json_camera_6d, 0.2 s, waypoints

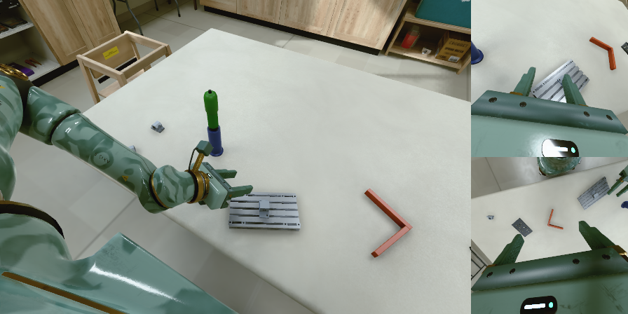R 307 4 152, 0 61 80, -87 -40 30, 110. L 10 62 581, 70 1 71, 60 54 -59, 54. Base. Camera 590, 0 -61 -79
{"right": {"position": [0.307, 0.004, 0.152], "rotation": [-0.499, 0.689, -0.525, -0.867, -0.396, 0.303], "gripper": 0.110}, "left": {"position": [0.010, 0.062, 0.581], "rotation": [0.388, -0.844, -0.371, 0.599, 0.537, -0.595], "gripper": 0.054}, "base": [0.000, 0.000, 0.000]}

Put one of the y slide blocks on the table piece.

{"right": {"position": [0.307, 0.004, 0.151], "rotation": [-0.499, 0.688, -0.527, -0.867, -0.395, 0.305], "gripper": 0.110}, "left": {"position": [-0.016, 0.046, 0.589], "rotation": [0.242, -0.925, -0.294, 0.771, 0.367, -0.520], "gripper": 0.054}, "base": [0.000, 0.000, 0.000]}
